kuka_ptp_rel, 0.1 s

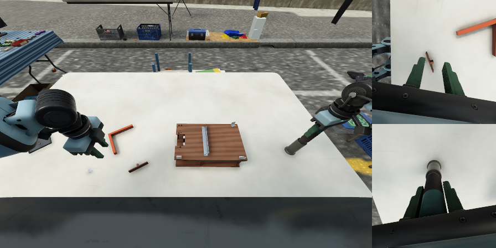R joints 93 73 -82 87 -95 82 -2, 465 -524 159, 0 -1 -100, -26 97 -1, 35. L joints 90 68 -77 127 81 -90 -31, 375 301 183, 0 0 -100, 100 0 0, 33. Torso joints 463. Base. Camera 153 0 614, 62 0 -78, 0 -100 0

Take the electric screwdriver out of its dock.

R: PTP_REL {A1 -0.10, A2 0.00, A3 0.05, A4 -0.19, A5 0.21, A6 -0.15, A7 -0.19}
R: GRIP(0.0)
